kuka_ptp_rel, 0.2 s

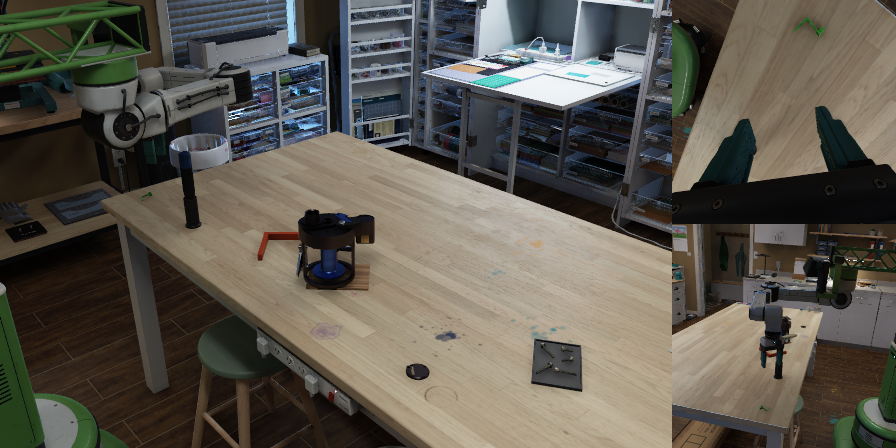R joints 1 90 -95 99 -90 85 -27, 629 353 171, 0 0 -100, 82 57 0, 63. Torso joints 385. Base. Camera -394 -1416 896, 64 63 -44, 69 -72 -2

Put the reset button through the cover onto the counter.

PTP_REL {A1 -5.99, A2 -2.39, A3 -1.82, A4 -7.25, A5 -1.41, A6 -1.48, A7 -5.22}
GRIP(60.2)
